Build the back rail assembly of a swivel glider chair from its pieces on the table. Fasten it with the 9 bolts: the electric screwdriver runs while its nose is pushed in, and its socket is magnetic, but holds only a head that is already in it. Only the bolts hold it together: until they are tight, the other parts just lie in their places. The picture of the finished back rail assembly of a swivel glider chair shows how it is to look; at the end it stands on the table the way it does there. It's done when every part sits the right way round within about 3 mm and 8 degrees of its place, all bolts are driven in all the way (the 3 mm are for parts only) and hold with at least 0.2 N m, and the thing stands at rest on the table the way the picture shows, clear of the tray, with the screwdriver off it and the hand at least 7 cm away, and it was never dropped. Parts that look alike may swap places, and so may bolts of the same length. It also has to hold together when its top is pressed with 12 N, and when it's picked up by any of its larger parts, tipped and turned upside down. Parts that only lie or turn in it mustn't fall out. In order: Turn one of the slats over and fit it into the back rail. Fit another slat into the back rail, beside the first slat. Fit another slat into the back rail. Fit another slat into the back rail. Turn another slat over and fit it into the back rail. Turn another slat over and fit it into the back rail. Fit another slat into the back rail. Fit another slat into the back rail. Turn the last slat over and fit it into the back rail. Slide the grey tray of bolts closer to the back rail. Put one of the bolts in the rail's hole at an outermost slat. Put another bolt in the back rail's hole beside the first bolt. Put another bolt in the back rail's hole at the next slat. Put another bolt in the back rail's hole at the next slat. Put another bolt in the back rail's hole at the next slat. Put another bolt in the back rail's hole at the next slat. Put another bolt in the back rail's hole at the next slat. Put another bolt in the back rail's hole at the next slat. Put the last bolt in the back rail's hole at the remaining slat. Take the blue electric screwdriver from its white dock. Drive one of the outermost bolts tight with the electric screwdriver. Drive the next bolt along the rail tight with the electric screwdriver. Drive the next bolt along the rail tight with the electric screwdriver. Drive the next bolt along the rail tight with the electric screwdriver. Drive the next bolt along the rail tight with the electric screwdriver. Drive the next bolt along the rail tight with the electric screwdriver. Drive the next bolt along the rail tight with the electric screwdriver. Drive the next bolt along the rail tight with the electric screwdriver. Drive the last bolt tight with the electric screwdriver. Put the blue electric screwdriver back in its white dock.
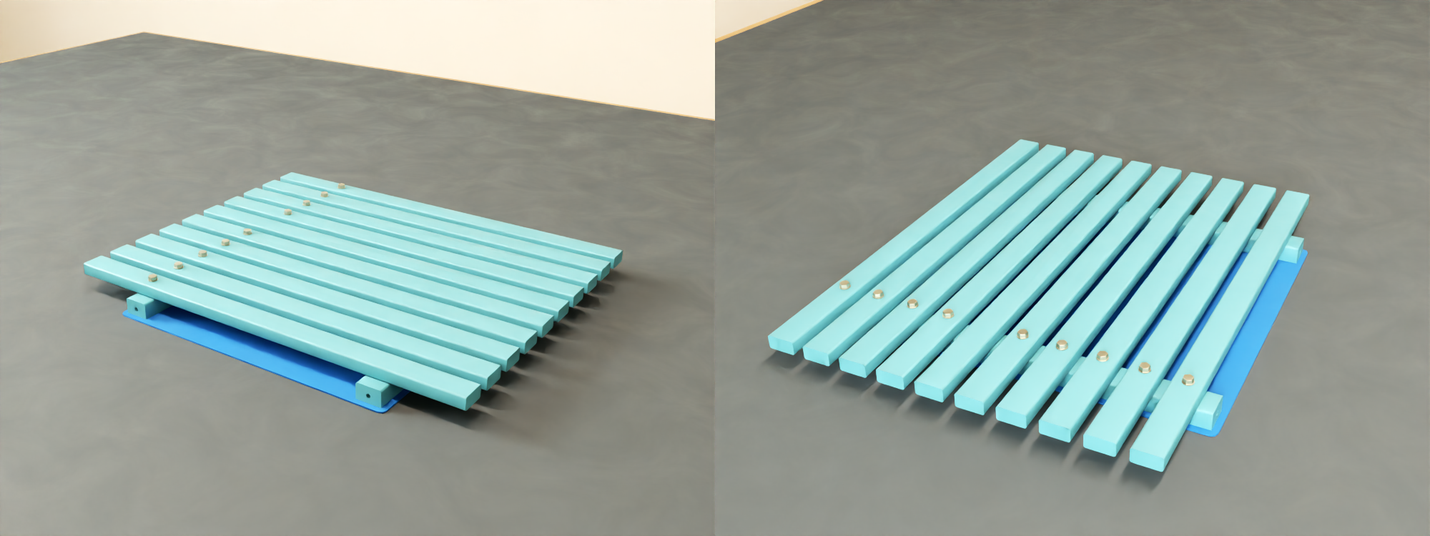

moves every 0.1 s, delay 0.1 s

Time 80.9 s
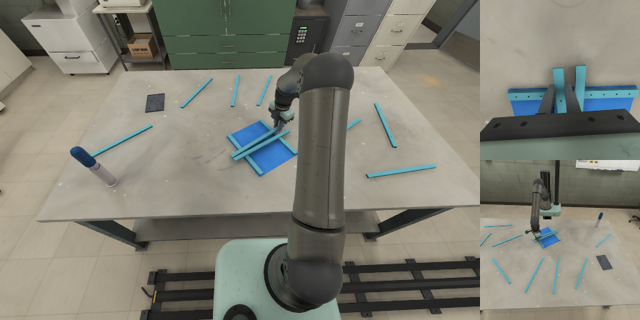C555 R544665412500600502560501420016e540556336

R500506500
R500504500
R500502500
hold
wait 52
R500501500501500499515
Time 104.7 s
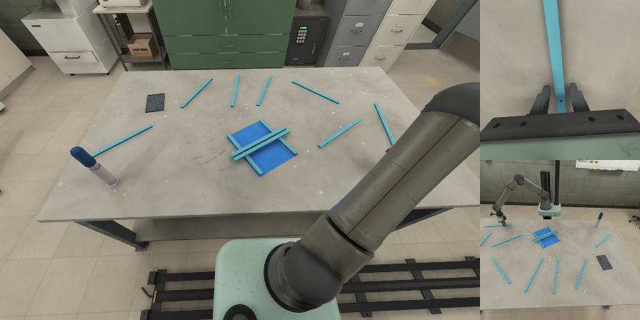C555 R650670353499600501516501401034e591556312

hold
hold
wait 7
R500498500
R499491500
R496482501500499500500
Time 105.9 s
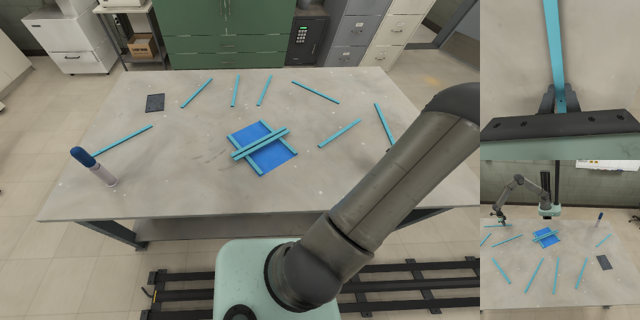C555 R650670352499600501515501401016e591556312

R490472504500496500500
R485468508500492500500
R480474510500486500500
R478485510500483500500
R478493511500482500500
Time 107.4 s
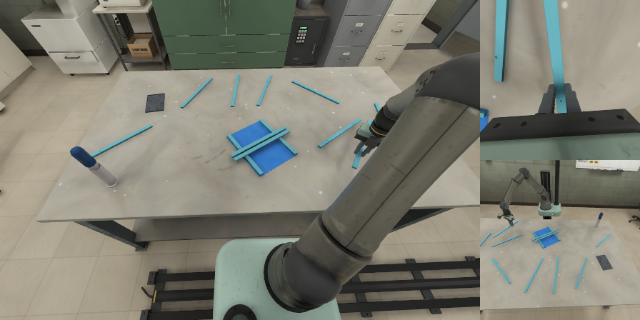C555 R619656368498600500586502449016e576543309

R479500511500482500500e498499500
R479500511500481500500
R480500510500481500500
R480500511500482500500
R480500511500482500500
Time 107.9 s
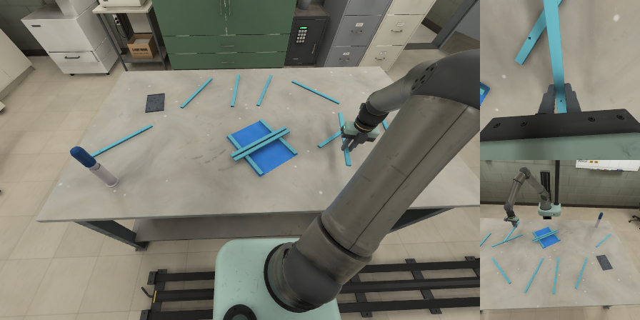C555 R607656373499600499598501483016e574543309

R480500510500481500500
R479501510500481500500
R480500509500482500500
R479500510500482501500
R480500510500481500500
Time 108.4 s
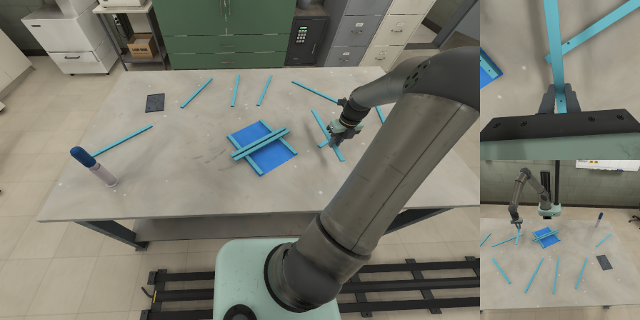C555 R596656378499600498598501518016e572543311

R480501511500481500500
R479500510500482500500
R479500510500482500500
R478500510500481500500
R479500511500481500500
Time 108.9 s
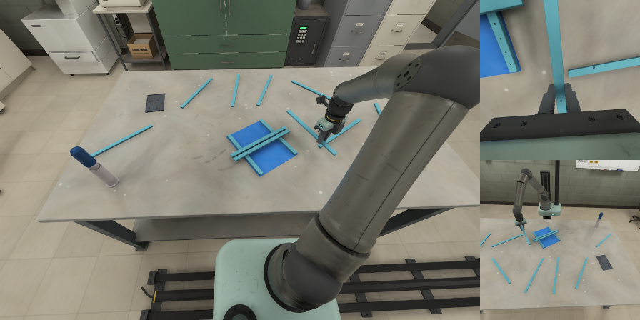C555 R584656384500600497586501552016e570543313

R480500511500482500500
R480500510500482500500
R479500510500481501500
R480500510500481500500
R480500511500482500500
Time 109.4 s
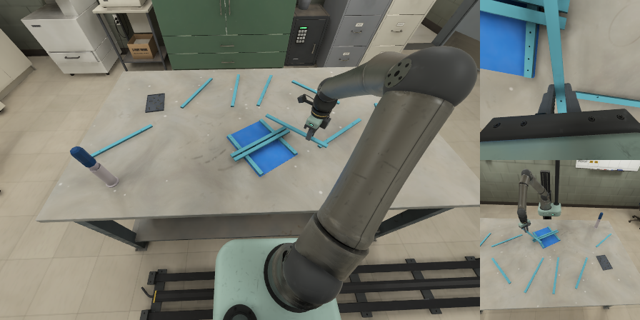C555 R573656389501600497562502579016e569545316

R479500512500482500500
R479500511500481500500
R479500511501481500500
R479500511501482500500
R479501511500482500500
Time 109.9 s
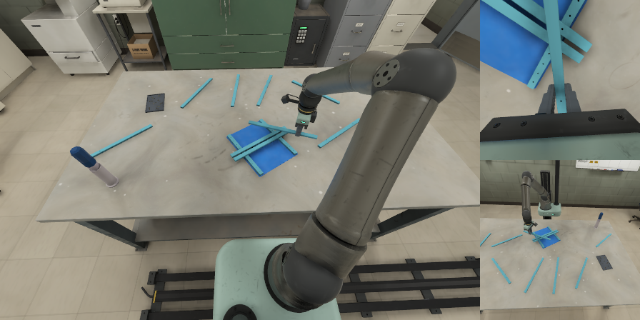C555 R562656395502600498530501595016e567547320

R479500510500481500500
R479499510500481500500
R478499511500482500500e500508509
R479500511500482500500
R480500510500481501500
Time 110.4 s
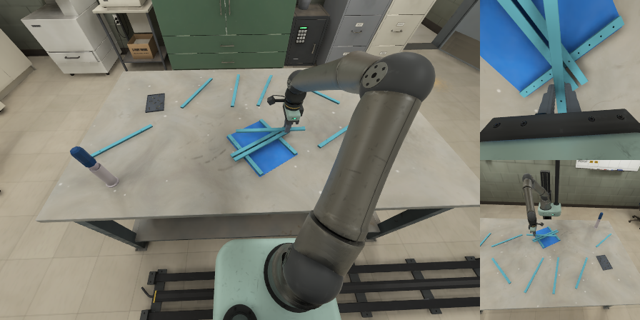C555 R550656401503600499495501600016e565551325

R479500510500481501500
R480500510500482500500
R479501510500482500500
R479501510501481500500
R479503510501482500500
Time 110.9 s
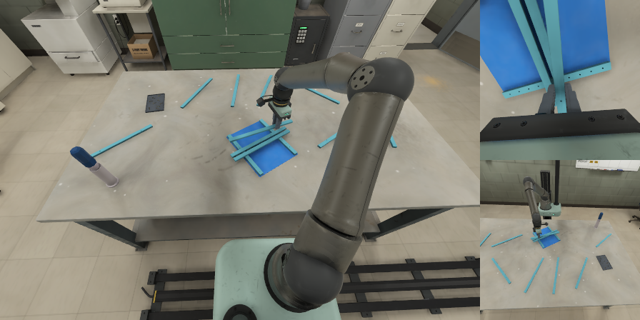C555 R539657407503600500460501592016e564556330

R481508510500484500500
R485514508500486500500
R491516505500491500500
R497514502
R500508501
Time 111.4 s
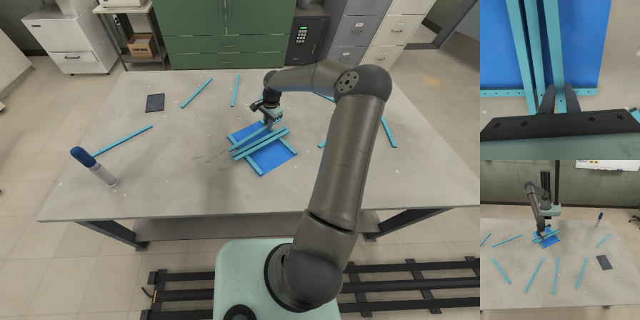C555 R532663411504600501439501579016e561562336

R500503499
hold
hold
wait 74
R500501500
R500503499
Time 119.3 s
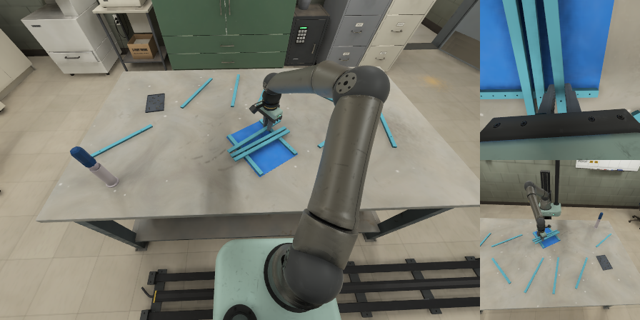C555 R532664411504600501439501579016e561563337

R500504499
R500504499
R501505500
R501505500
R500505500
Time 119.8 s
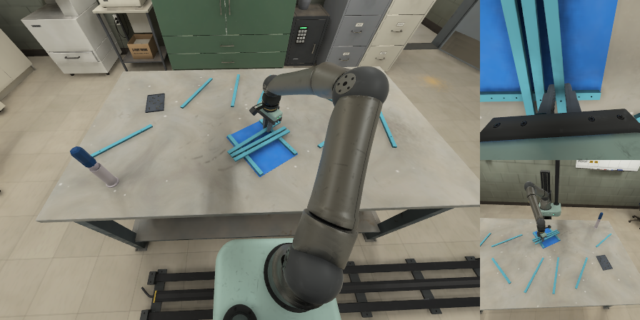C555 R532666410503600501439501579016e561564337

R499504500
hold
hold
hold
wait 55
R500501500500500500515
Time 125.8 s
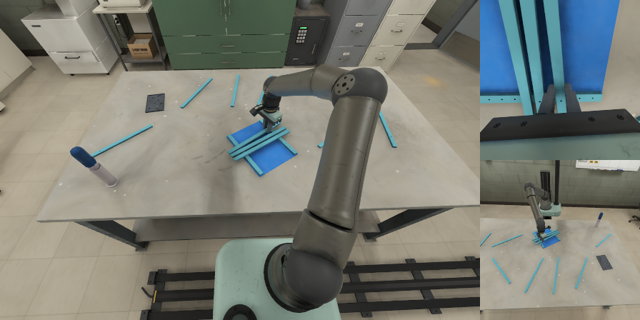C555 R532667410503600501439501579016e561564338

R500501500500500500505
hold
hold
R500499500498500498500
R500498500493500494500
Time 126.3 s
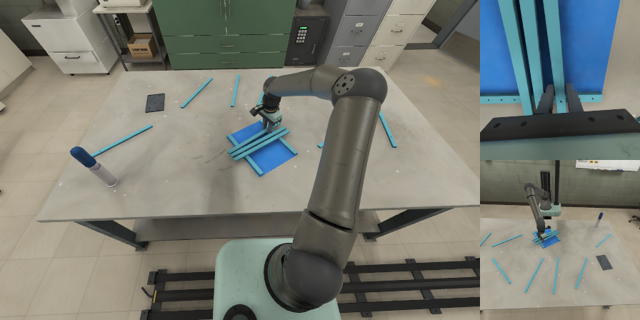C555 R532668410503600500439502579021e561564338

R499497500489500491500
R500497500487500489500
R501497499488500490500
R501499498
R503499496
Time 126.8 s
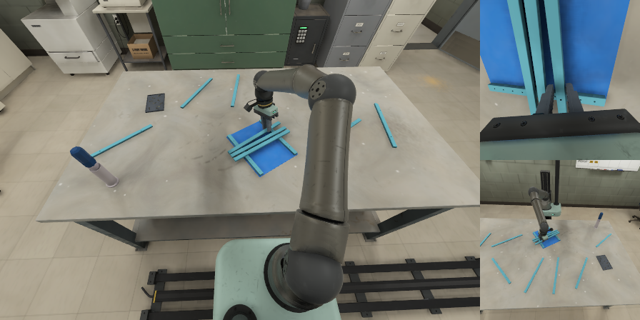C555 R532666410519596481441527576021e552571345

R503499496
R502500496
R503500496
R503500497
hold
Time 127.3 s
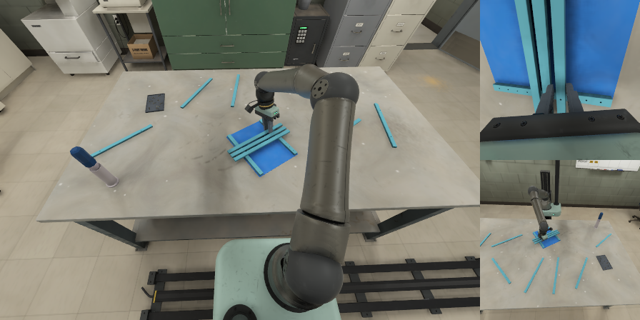C555 R534666408519596481441527576021e553570344

R500500499
hold
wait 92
R500499500
R499493501
R498486503
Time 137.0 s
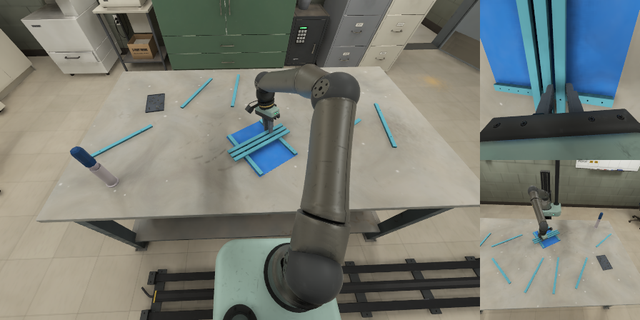C555 R534666408519596481441527576021e553570343

R498476509500499500500
R499470516501497499513
R498477527505493498500
R496489537509489497500
R496499541511487496500
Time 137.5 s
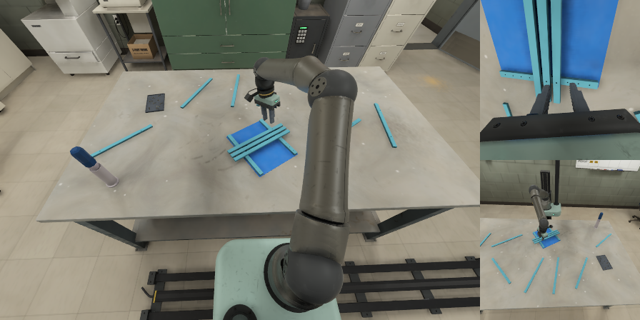C555 R533654415521597485437525574034e550568344

R497502540511486496500
R497503539511486497500
R496503540512486498500
R496503541513486498500
R496503542513486499500e498516507
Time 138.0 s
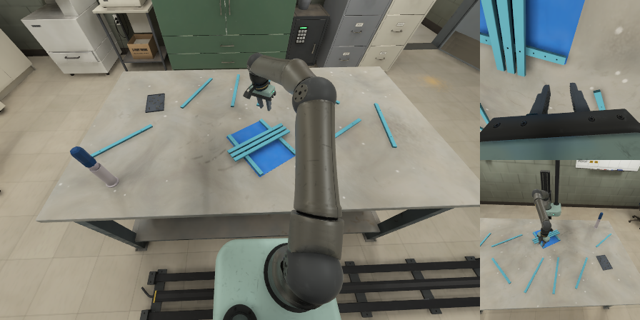C555 R531654437527596511422515560034e543576348

R496503542513486500500
R496503542513487500500
R495503538512488500500
R496503534511489500500
R498501525508492501500
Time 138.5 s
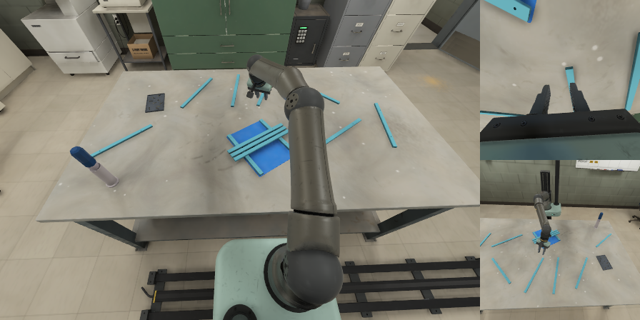C555 R529656459522590538409505541034e541585352

R498500516505495501500
R499500508
R499501503502499500500
hold
hold
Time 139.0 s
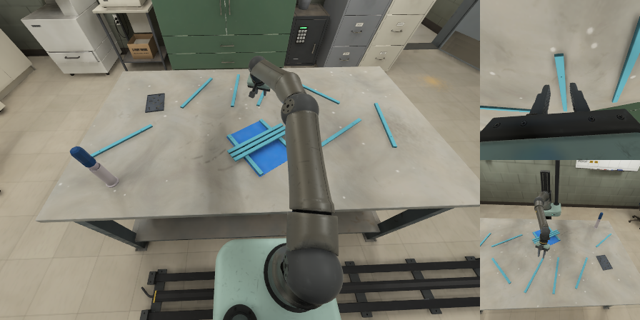C555 R528656467518586547406501534034e540590353

hold
R500500500
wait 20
R500503500
R499510501
R498518501
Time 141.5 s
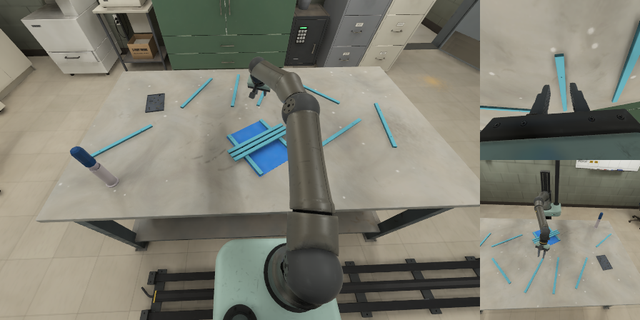C555 R528657467518586548406501534034e541590353

R497526500
R498527500
R498522500
R500513500
R500506500
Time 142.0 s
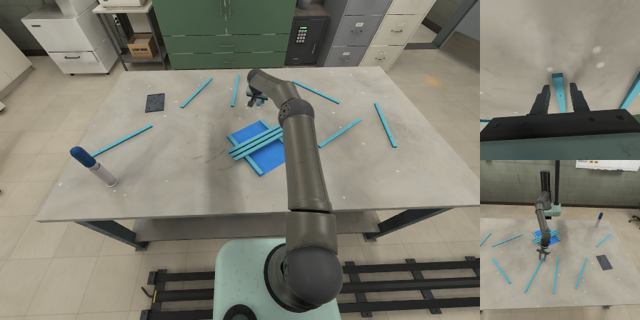C555 R527669467518586548406501534034e539596355

hold
R500501500500500500466
hold
hold
hold
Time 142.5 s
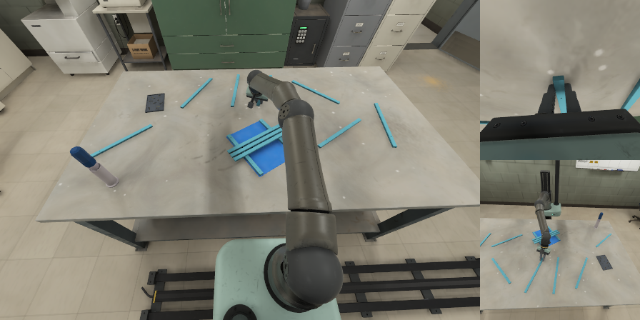C555 R527670467518586548406501534016e539596355

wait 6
R499500501
R498494500
R495486498499501501500
R486479489499507501500
R474480479498512501500
R466482472498515501500
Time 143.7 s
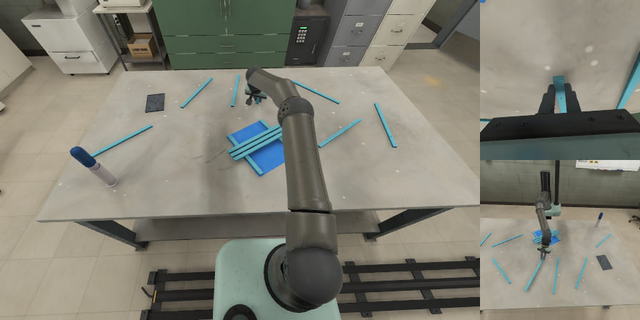C555 R524665465519587546407500538016e537592354

R463485469497518501500e478481493
R462487468497519501500
R462489468497519502500
R461488467497519502500
R459486467497518502500
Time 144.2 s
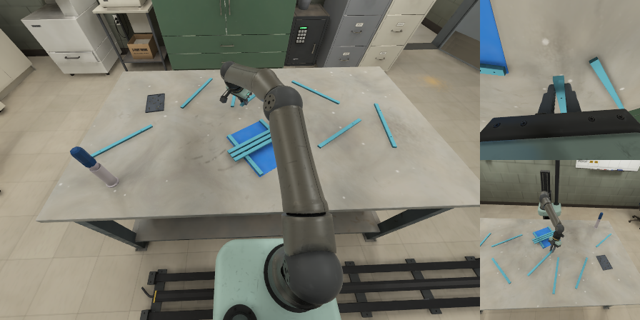C555 R504657448530590533425500566016e525582350

R459487468497518503500
R460488470497519503500
R461488469498519503500
R461489468498518504500
R463488469498518504500
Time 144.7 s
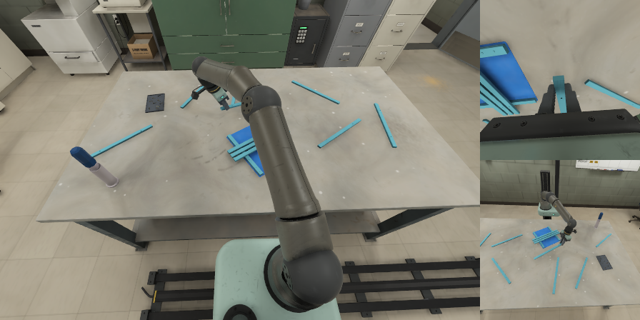C555 R481650431534593517453501588016e511580346

R463489469498518504500
R462489468499518504500
R462487469499518504500
R461487469499518505500
R462487469499518505500
